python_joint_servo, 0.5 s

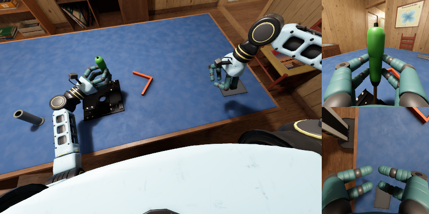R joints 41 88 -43 123 101 -82 28, 365 -304 952, -2 26 -97, 99 11 0, 9, tips 19 -13 109, 19 13 109, -19 13 109, -19 -13 109. L joints 6 9 7 89 96 -58 6, 564 151 923, 63 -78 3, -78 -63 0, 22, tips 19 20 130, 19 -19 130, -19 -19 130, -19 20 131. Torso joints 691. Base. Camera 110 -16 1370, 43 -10 -90, -22 -97 0
right.servo_j([0.718, 1.536, -0.754, 2.153, 1.759, -1.427, 0.481])
right.gripper.move(0.009)
right.move_thumb(0.019, -0.013, 0.109)
right.move_index(0.019, 0.013, 0.109)
right.move_middle(-0.019, 0.013, 0.109)
right.move_ring(-0.019, -0.013, 0.109)
left.servo_j([0.098, 0.155, 0.124, 1.560, 1.681, -1.018, 0.106])
left.gripper.move(0.022)
left.move_thumb(0.019, 0.020, 0.130)
left.move_index(0.019, -0.019, 0.130)
left.move_middle(-0.019, -0.019, 0.130)
left.move_ring(-0.019, 0.020, 0.131)
torso.move(0.691)
base.move(0.000, 0.000, 0.000)

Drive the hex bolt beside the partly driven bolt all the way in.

right.servo_j([0.720, 1.529, -0.753, 2.149, 1.757, -1.433, 0.483])
right.move_thumb(0.019, -0.012, 0.109)
right.move_index(0.019, 0.012, 0.109)
left.servo_j([0.097, 0.152, 0.124, 1.544, 1.681, -1.021, 0.093])
left.gripper.move(0.007)
left.move_thumb(0.018, -0.008, 0.117)
left.move_index(0.018, 0.021, 0.105)
left.move_middle(-0.020, 0.022, 0.104)
left.move_ring(-0.020, -0.022, 0.104)
